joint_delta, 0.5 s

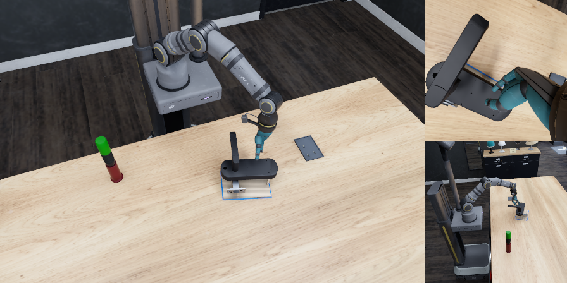R joints -22 45 6 74 -19 55 -111, 562 168 860, 65 -42 -64, -54 35 -77, 11, tips 13 22 104, 13 56 105, 6 36 62. Torso joints 503. Base. Camera 1124 -217 1789, -58 22 -79, 35 94 0

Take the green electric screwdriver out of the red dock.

R498491500509500500503501t501500500i500500500m500500500
